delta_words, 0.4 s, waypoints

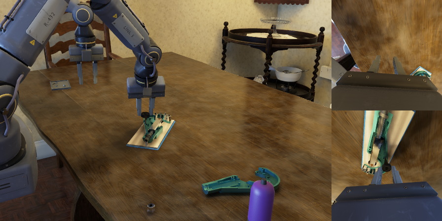R -62 449 1118, -5 94 34, -99 1 -17, 26. L -264 389 1248, 0 100 -1, 98 0 22, 36. Base. Camera 511, 0 37 93, 100 -1 0

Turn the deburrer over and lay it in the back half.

R down 2 away 1 tipaway 0 close 26 L right 0
